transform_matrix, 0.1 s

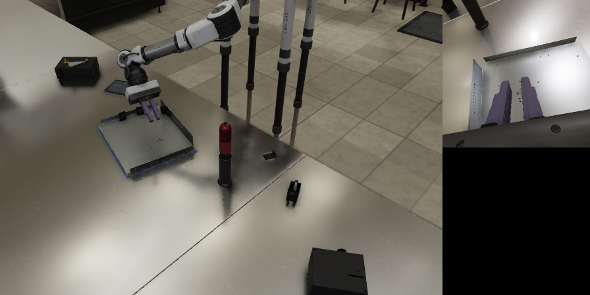R 821 4 104, 34 72 -61, 90 -43 0, 15. Base. Camera 1577 780 856, -64 -42 -64, -55 84 0
matrix: 0.261 0.904 0.340 0.821 0.551 -0.428 0.716 0.004 0.793 0.000 -0.609 0.104; gripper: 0.015
base: 0.000 0.000 0.000

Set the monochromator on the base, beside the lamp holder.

matrix: 0.261 0.904 0.340 0.821 0.551 -0.428 0.716 0.004 0.793 0.001 -0.609 0.104
base: 0.001 -0.003 0.000
